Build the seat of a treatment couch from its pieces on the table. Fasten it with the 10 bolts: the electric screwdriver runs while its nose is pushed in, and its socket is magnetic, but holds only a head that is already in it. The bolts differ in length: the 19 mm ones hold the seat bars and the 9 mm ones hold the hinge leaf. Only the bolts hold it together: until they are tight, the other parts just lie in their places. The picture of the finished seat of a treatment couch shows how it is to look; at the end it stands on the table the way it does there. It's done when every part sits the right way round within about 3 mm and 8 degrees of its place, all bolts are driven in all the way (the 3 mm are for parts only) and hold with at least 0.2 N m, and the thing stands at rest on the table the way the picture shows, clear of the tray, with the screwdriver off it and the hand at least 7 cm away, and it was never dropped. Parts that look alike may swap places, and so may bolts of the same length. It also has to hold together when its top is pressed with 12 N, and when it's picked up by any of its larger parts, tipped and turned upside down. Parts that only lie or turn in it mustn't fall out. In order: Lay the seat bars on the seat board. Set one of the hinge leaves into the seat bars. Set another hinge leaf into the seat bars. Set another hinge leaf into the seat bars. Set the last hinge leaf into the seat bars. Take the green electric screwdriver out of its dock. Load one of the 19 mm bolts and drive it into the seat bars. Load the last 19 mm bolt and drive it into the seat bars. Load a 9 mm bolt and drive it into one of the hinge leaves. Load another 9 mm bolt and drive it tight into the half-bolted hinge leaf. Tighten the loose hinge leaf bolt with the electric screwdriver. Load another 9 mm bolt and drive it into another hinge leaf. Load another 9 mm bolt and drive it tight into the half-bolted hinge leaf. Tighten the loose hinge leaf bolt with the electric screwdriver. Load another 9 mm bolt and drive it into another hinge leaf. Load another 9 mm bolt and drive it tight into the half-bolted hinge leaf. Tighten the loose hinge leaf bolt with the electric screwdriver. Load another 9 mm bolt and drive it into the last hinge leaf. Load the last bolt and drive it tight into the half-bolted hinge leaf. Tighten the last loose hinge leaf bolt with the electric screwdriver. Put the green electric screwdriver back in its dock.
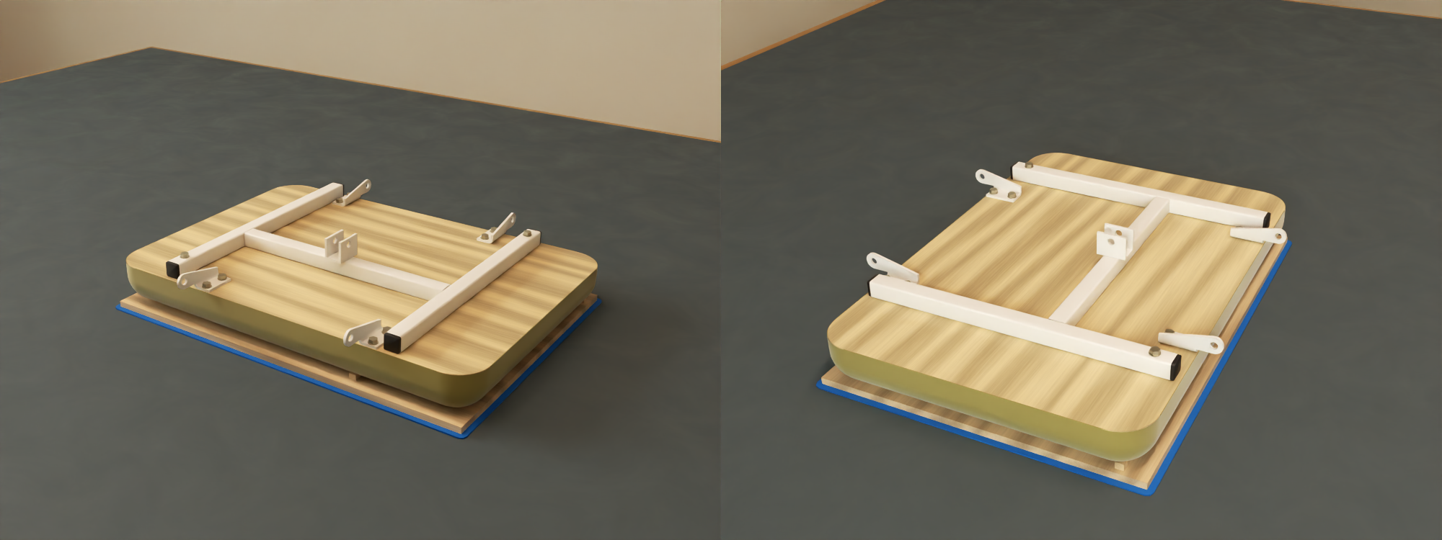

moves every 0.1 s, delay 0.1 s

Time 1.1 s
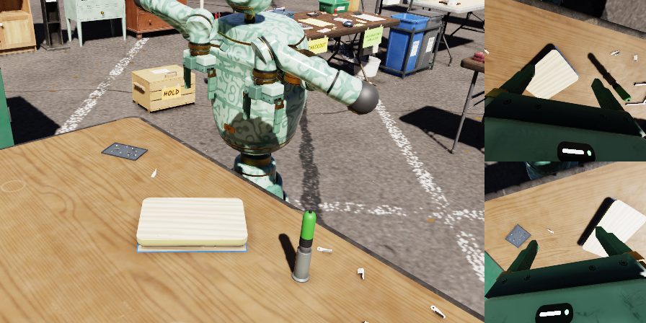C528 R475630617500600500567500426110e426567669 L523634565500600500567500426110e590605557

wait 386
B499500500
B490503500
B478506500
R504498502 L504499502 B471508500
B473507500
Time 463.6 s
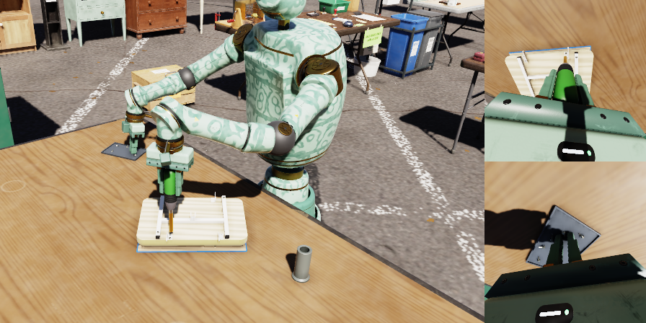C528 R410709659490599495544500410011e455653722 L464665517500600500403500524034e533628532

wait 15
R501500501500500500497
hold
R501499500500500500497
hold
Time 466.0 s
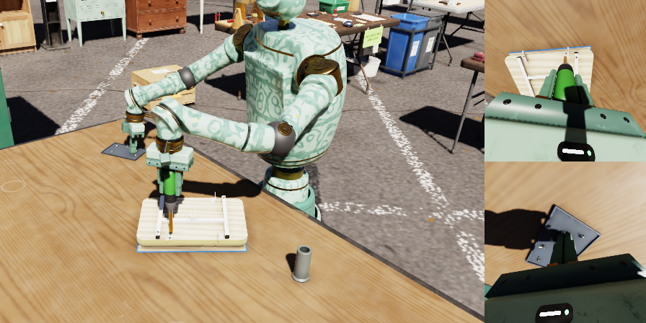C528 R410709659490599495544500410002e455653722 L464665517500600500403500524034e533628532

hold
hold
hold
hold
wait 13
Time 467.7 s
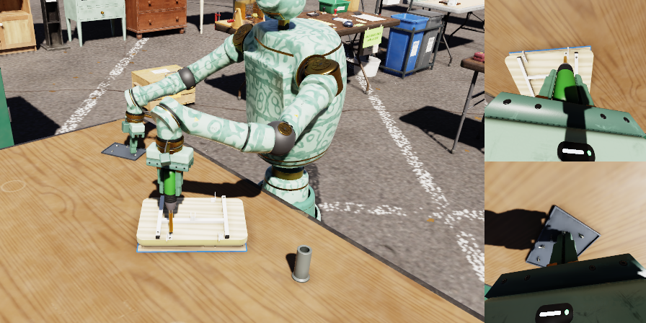C528 R410709659490599495544500410002e455653722 L464665517500600500403500524034e533628532

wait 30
R500499501500499500490 L501498501
R500491500500498500500 L500497509501500500500
R501482499499495500500 L499496520502500499500
R504476497498481502500 L497494534504501499500
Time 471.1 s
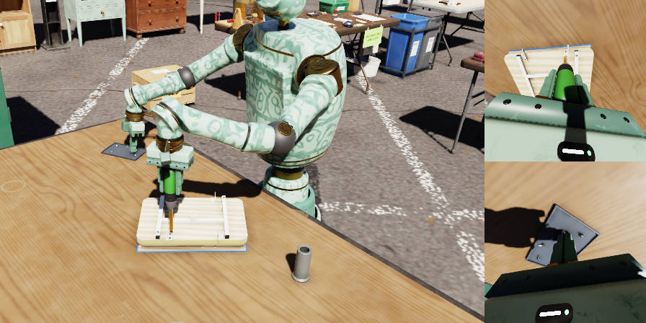C528 R410707659490599495546500411002e454653722 L464665520500600501403500523034e533628532

R508477495497464504500 L496492545506501499500
R510478492496454506500 L496492551506500499500
R511480491496451508500 L496492554507500498500
R511482491496450510500 L496492554507501498500
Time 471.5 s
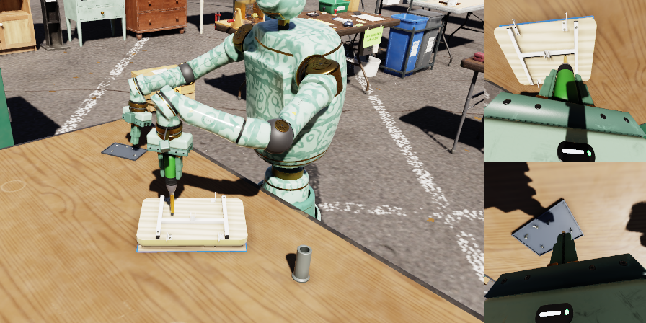C528 R413698657489598485584501446002e454650727 L462663538502600508403500524034e532627533

R512483491496450512500 L496492555507501498500
R513484490496451513500 L495492556507500499500
R515487490497451515500e507504510 L495490556507500499500e483500512
R516490490497452517500 L495490555507501499500
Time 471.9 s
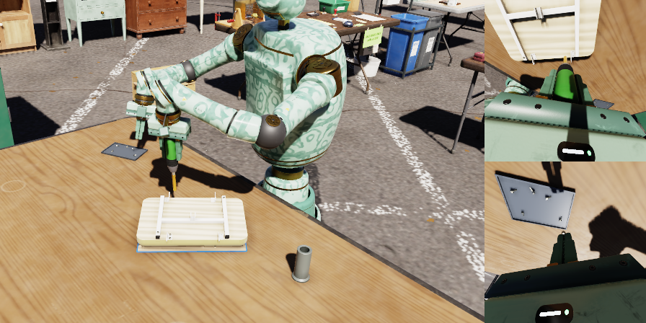C528 R417691652488595471598517514002e455649732 L460660561504598517403499524034e527625535

R517492489497452519500 L495491555507501498500
R518494489497453521500 L495491554507500498500
R520496489497454522500 L495491554507500499500
R521498489497455524500 L495491553507501499500
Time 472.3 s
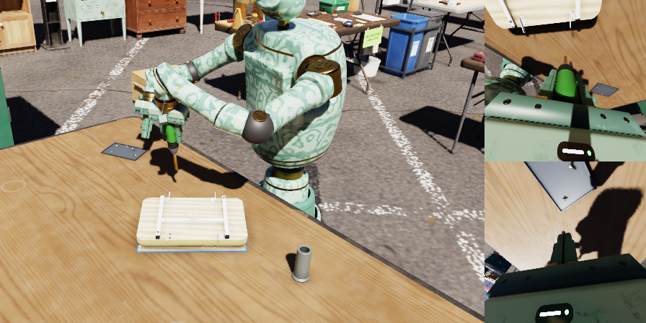C528 R425688648486590458559541570002e458651736 L458657583506596527403500525034e519624541

R521498489498455525500e512507509 L496491552507501499500
R521498489498456527500 L497495545506500499500
R522498489498457529500 L499501537505500500500e489510518
R522498489498458530500 L500507524
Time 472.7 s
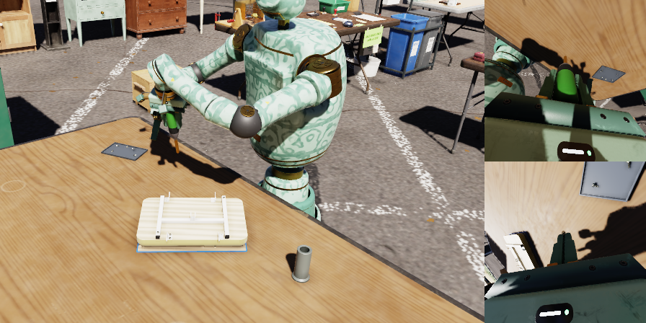C528 R433687643485583446488553584002e463653740 L456654604508593535403499526034e512625549

R521498489498460531500 L501510513501500500500
R521499489499461533500 L501508505
R522499487499462535500
R525501482499464534500
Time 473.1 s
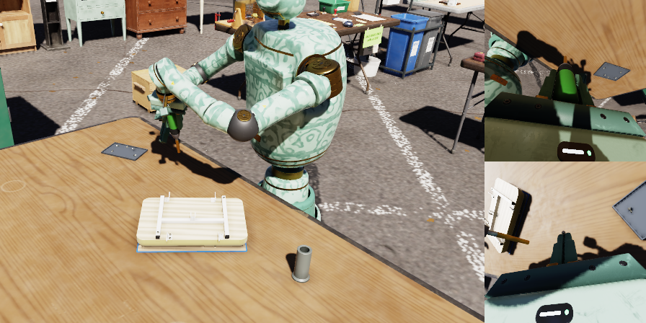C528 R442687638484574435425533557002e467654744 L456658609508593536403498526034e510629553

R528504476499468531500
R526508473499479521500e508521483
R521509473499491510500
R515509478
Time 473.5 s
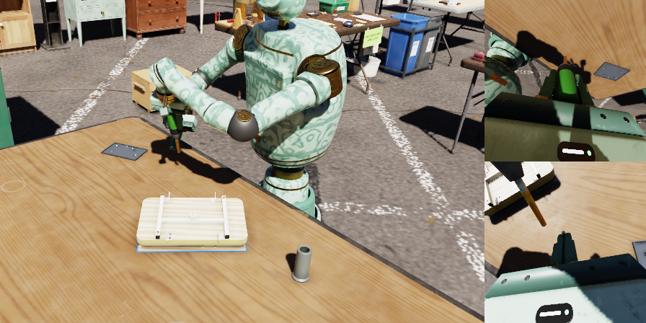C528 R453689628484567428403501523002e469659741 L456658609508593536403498526034e510629553

R510506485
R506504492
R503501497
hold
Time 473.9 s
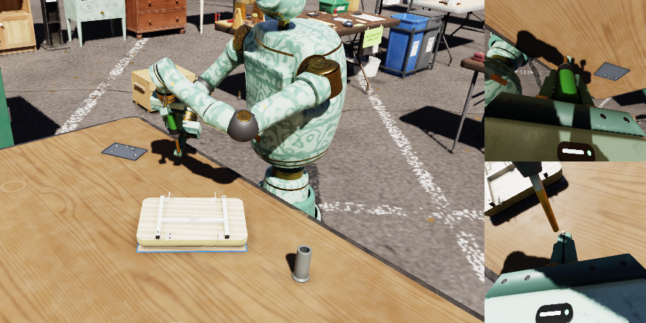C528 R456692622483567427403500522002e471665734 L456658609508593536403498526034e510629553

hold
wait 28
L499499501500501500500
L498500501500502501500
L496500502501502501500
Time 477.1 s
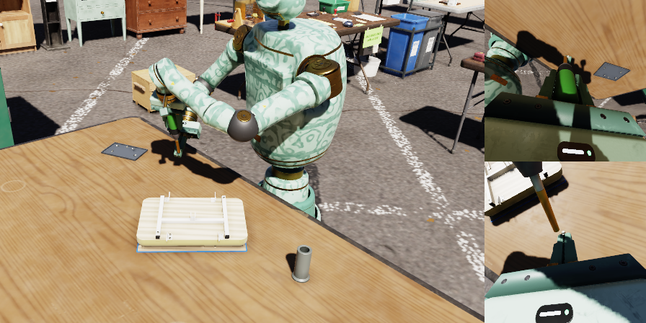C528 R456692622483567427403500523002e471665734 L456658609508593536404498526034e510629553

L496500502501503501500
L497500502
R501499501 L498500501500502501500
L499500501
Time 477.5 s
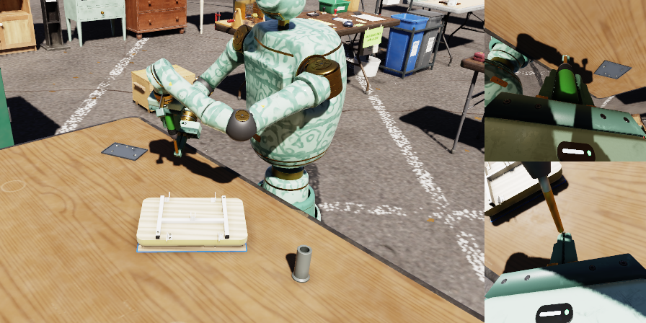C528 R456692622483567427403500523002e471665734 L454659610509593536405497530034e509630555

L500500501
L501500501
L501500501
hold
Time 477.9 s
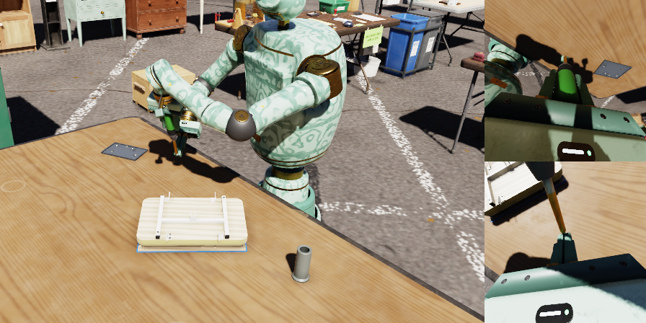C528 R456692622483567427403500523002e471665734 L453660610508593536405496531034e509630556

hold
L501499500
hold
L500500500
hold
L500499501
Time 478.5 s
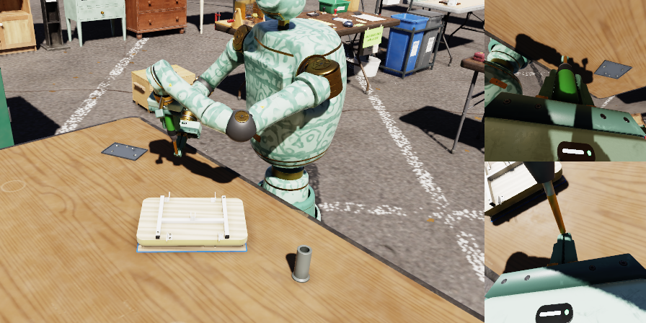C528 R456692622483567427403500523002e471665734 L454660610508593536405496531034e509630556

hold
L501499501500499500500
L501499501500497500500
L501500501500495499500
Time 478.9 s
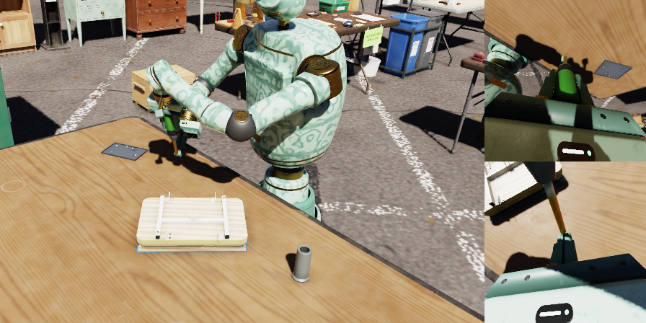C528 R456692622483567428403500523002e471665734 L453660610508593536405497530034e509630556

L501500500500495498500
L500499500500495498500
L500499501500496499500
L501499501500496499500
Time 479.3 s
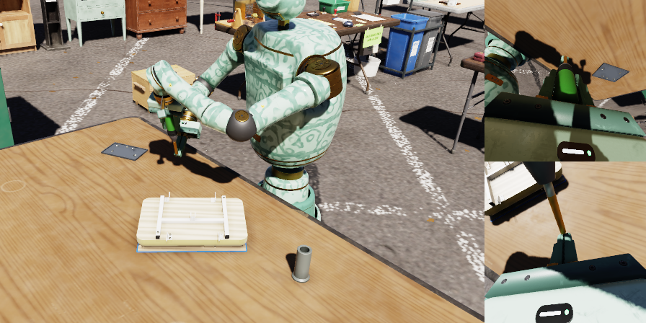C528 R456692622483567427403500523002e471665734 L454660610508593536403499524034e509630555

L501499501500495499500
L500499500500495498500
L500499500500496498500
L500499500500497499500
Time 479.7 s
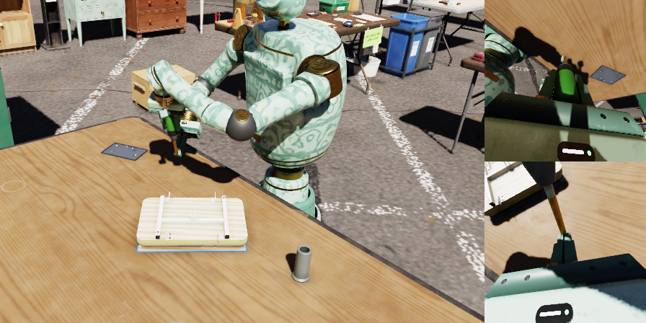C528 R456692622483567427403500523001e471665734 L454661610508593536402502518034e509629555

hold
hold
hold
hold
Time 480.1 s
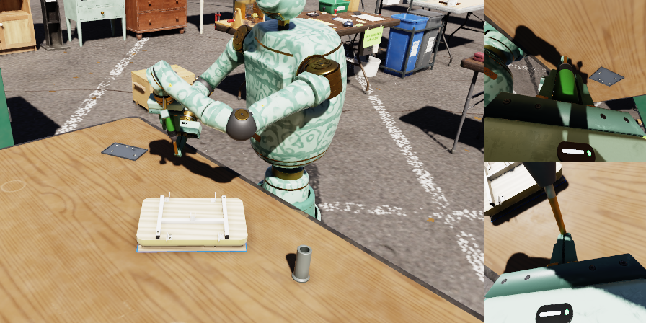C528 R456692622483567427403500523001e471665734 L454661610508593536401503515034e509629555

hold
hold
hold
R500500500500500500514
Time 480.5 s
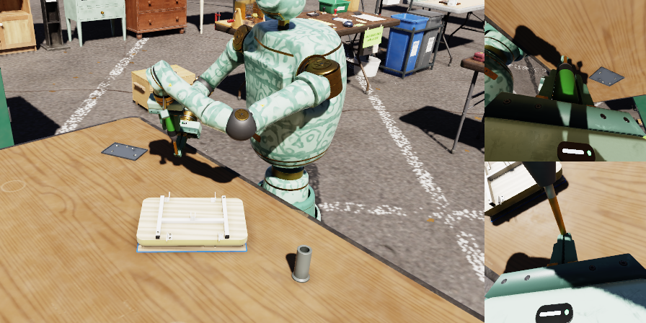C528 R456692622483567427403500523002e471665734 L454661610508593536401503515034e509629555

R500500500500500500512
hold
hold
R502496504 L502496497
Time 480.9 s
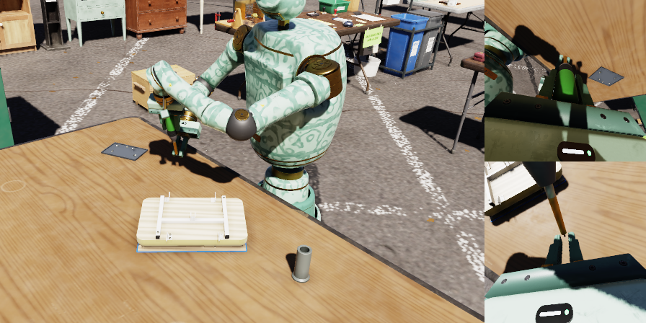C528 R456692622483567427403500523014e471665734 L453661610508593536401503515034e509629555

R503489511 L503490491499500500500
R500484519500505495500 L508488480498500501500
R493484525501515483500 L515493467496501501500
R485489527501526472500 L522500457495501501500
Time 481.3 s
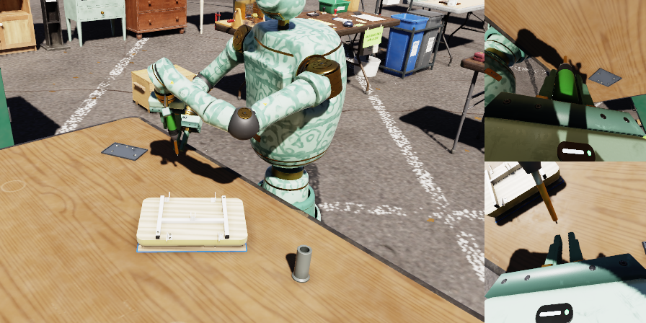C528 R456687628483568428404505528014e471662738 L456658605507594534401502515034e510627552

R478496523502534466500 L525502453495502501500e529501470
R474502519502538463500 L526502452495502502500
R473505517502541464500e494498494 L526501452494502502500
R472505517503543466500 L526501452494501501500
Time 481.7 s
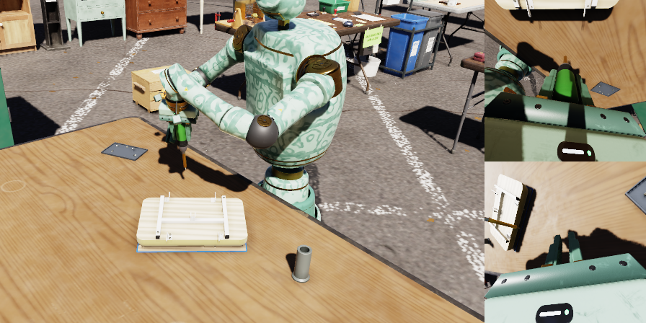C528 R446686637486577438441544568014e468658742 L466659585505596527401500517034e522627539

R472504517504544467500 L526501452494501501500
R473503516504545469500 L525501452494502501500
R473504517504546471500 L525501451494502501500
R473504517505547473500e489494491 L525501452494501501500e535499485
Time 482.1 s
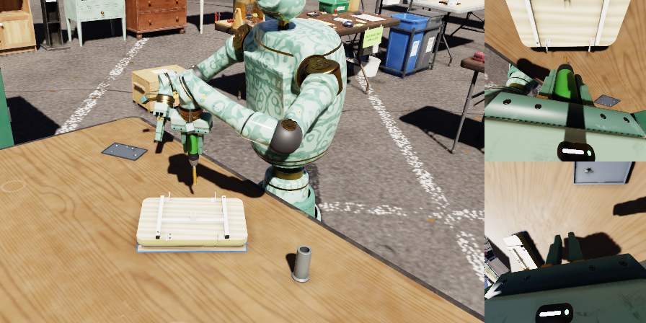C528 R435688644489586451517550585014e465656739 L476659565503598519402500519034e537625529

R473504518505548474500 L525500452494501501500
R473503517506549476500 L525500451494502501500
R472503518506550478500 L525500451494502501500
R472503518507551481500 L525501452494501501500
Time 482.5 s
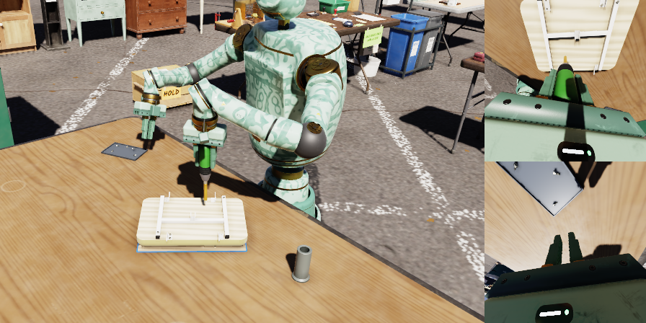C528 R423690652492593465582526551014e460653735 L487660545502599510402500521034e552624524

R473505518507551483500 L525501454494501501500
R474508517508552484500e489494485 L524502457494501501500e529502497
R476511516508553486500 L520502463495501501500
R476513515508553489500 L515503472497501501500
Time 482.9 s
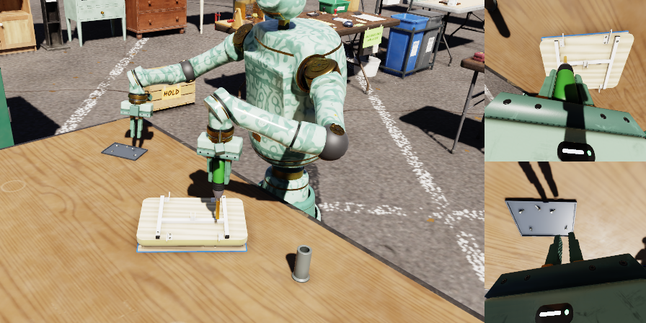C528 R412693659496598480598500482014e454649730 L497661526500600502403500523034e565624521

R477515515509552491500 L509506482
R479516515509549493500 L505507491499500500500
R482515513508544495500 L502503497
R486514510506534498500
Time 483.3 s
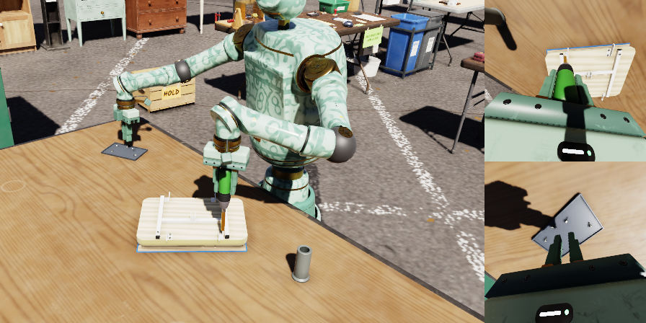C528 R403700665499600495560496420014e450646723 L500664519500600500403500523034e570625521

R492514506504519500500 L501498501
R497513503502508500500
hold
hold
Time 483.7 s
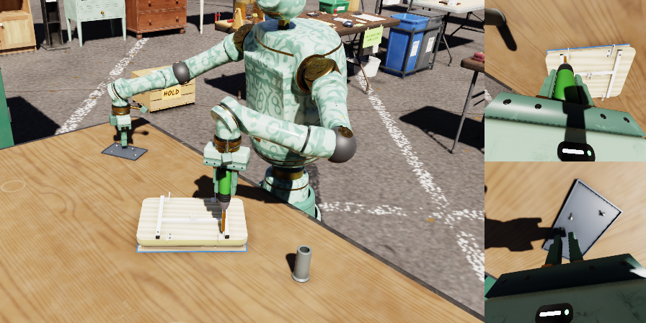C528 R400705667501600500538500407014e449647719 L500664519500600500403500523034e571625521

R501499500
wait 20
L500499500
L500500499
L499502499
